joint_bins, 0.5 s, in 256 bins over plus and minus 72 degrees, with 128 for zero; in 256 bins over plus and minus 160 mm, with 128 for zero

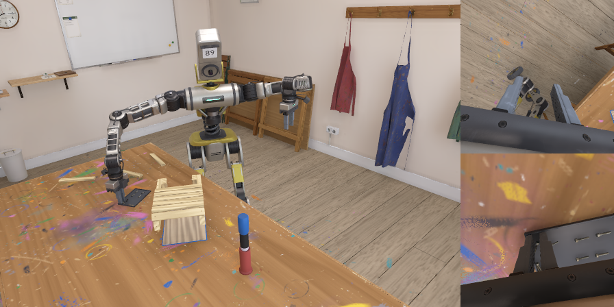R joints 63 73 -85 73 -91 68 -60, 411 -523 19, 0 0 -100, -86 51 0, 10. L joints 115 72 -97 111 -76 102 -96, 380 332 283, 0 0 -100, 69 -72 0, 46. Torso joints 386. Base. Camera 1863 -213 868, -90 15 -42, 19 98 -6

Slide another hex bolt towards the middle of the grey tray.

128 127 128 127 128 128 127 16 128 128 128 128 128 128 128 106 128 128 128 128
